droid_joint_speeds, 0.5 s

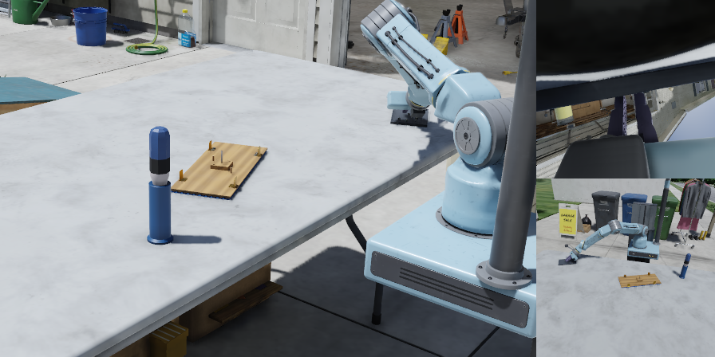R joints 27 71 -46 83 132 37 64, 518 -594 23, 50 -64 -58, 79 62 0, 11. Torso joints 459. Base. Camera -467 1405 680, 55 -75 -37, -80 -60 4

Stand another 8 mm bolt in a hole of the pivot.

[0.00, 0.02, 0.00, -0.01, 0.01, 0.01, -0.01, 0.84, 0.000, 0.000, 0.000, 0.000]
